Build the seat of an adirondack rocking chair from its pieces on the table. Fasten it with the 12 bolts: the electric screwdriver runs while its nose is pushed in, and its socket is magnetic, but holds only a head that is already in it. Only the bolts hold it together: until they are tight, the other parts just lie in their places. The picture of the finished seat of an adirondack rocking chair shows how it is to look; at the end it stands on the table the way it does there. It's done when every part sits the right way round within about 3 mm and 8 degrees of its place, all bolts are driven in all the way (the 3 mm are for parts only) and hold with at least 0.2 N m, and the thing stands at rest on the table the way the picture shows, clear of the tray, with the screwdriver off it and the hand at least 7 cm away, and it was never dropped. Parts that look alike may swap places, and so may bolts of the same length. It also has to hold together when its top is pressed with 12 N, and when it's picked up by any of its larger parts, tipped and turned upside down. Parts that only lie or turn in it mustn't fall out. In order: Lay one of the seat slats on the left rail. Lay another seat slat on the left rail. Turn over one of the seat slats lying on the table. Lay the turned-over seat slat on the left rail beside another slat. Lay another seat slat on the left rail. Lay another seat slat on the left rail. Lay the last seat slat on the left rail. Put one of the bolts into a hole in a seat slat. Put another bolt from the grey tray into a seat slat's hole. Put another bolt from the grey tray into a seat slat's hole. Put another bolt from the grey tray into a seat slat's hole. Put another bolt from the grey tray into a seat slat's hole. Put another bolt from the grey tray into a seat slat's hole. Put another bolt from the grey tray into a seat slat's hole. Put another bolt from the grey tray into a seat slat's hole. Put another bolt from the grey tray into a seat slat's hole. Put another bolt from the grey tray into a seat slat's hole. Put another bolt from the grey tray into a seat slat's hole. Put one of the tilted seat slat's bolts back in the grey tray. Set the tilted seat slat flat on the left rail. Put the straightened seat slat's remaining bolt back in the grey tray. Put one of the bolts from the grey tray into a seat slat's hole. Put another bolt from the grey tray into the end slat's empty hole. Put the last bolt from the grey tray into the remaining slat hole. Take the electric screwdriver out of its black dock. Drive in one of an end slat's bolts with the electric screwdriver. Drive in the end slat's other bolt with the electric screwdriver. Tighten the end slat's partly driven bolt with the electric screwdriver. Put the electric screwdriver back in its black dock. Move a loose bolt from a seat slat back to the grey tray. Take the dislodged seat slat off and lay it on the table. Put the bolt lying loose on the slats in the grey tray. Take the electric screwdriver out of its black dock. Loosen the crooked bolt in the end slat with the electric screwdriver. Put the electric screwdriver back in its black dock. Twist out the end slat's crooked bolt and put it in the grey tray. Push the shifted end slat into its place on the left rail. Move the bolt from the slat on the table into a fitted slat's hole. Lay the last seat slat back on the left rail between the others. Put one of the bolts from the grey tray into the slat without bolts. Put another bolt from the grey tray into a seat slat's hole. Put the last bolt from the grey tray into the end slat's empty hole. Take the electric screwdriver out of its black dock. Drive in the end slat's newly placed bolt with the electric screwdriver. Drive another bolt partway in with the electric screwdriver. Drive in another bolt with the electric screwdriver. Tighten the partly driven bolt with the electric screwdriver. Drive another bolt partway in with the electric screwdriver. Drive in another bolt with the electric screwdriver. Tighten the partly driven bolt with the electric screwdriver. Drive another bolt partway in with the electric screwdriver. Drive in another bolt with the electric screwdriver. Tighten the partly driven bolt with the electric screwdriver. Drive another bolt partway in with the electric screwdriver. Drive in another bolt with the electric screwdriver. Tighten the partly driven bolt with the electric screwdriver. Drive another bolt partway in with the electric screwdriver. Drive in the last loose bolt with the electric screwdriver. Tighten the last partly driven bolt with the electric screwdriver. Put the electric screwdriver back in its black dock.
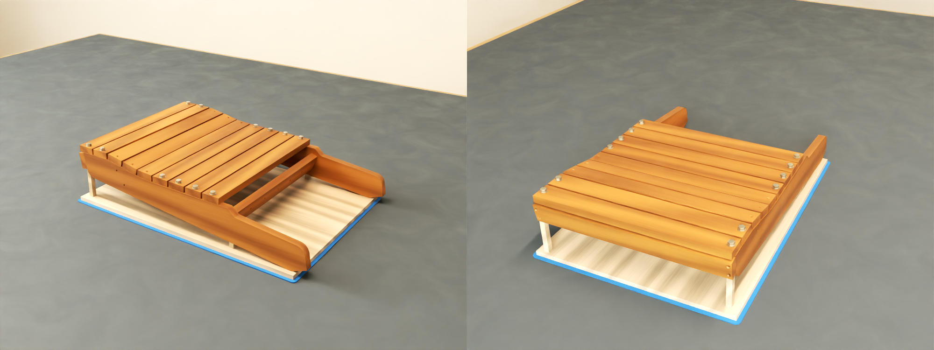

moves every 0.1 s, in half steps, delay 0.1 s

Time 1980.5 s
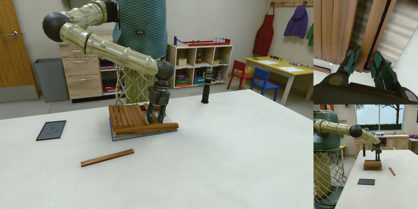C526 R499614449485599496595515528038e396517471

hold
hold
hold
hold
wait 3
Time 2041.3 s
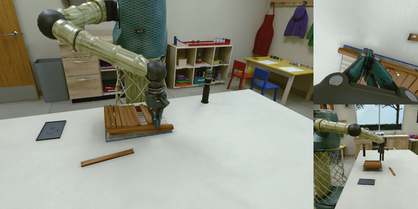C526 R501611436503600501404503474000e391515472

hold
hold
hold
hold
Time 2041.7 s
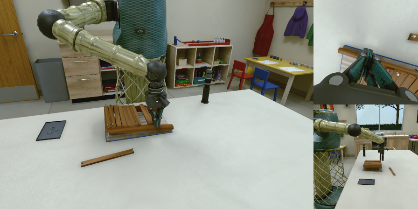C526 R501611436503600501404503474000e391515472

hold
hold
hold
hold
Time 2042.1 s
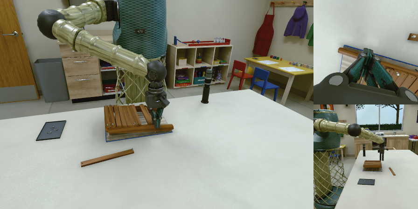C526 R501611436503600501404503474000e391515472

hold
hold
hold
hold
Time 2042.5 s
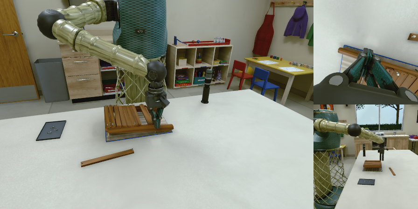C526 R501611436503600501404503474000e391515472

hold
hold
hold
hold
hold
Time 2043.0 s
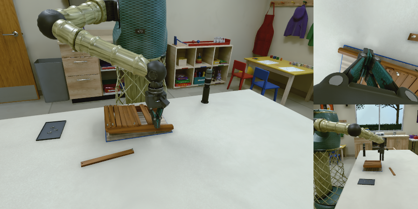C526 R501611436503600501404503474000e391515472

hold
hold
hold
hold
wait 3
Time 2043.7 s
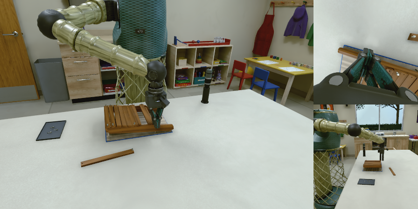C526 R501611436503600501404503474000e391515472

hold
hold
hold
hold
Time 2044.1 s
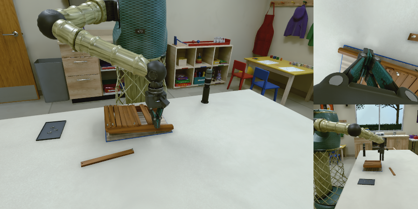C526 R501611436503600501404503474000e391515472

hold
hold
hold
hold
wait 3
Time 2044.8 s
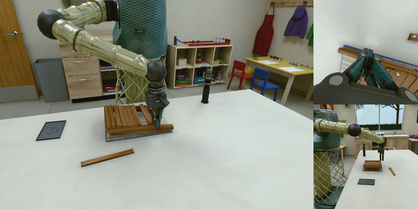C526 R501611436503600501404503474000e391515472

hold
hold
hold
hold
